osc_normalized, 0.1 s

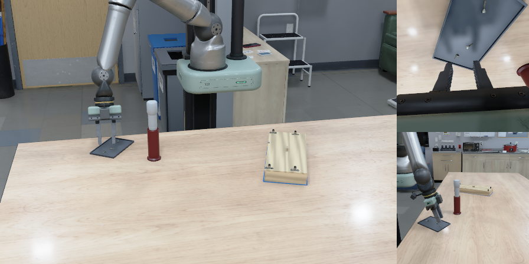R 389 -429 46, 32 -1 -95, 3 100 0, 36. Base. Camera 2040 -420 771, -90 17 -39, 19 98 0

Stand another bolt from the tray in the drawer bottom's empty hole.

[-0.001, 0.000, -0.002, -0.012, -0.062, -0.093, 0.35, 0.000, 0.000, 0.000]
